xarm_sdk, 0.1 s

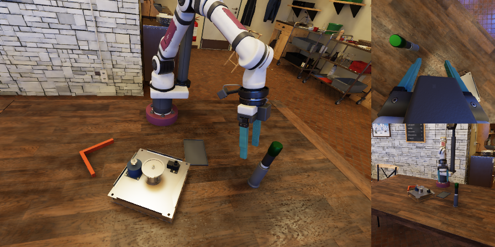R 464 209 993, 26 17 -95, 59 -81 1, 62. Camera 755 -66 1329, -75 20 -62, 17 98 11
arm.set_servo_cartesian([463.8, 209.4, 992.9, 179.4, -18.1, 36.2])
arm.set_gripper_position(656)

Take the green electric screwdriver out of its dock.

arm.set_servo_cartesian([454.7, 260.1, 1002.8, 179.8, -19.1, 41.0])
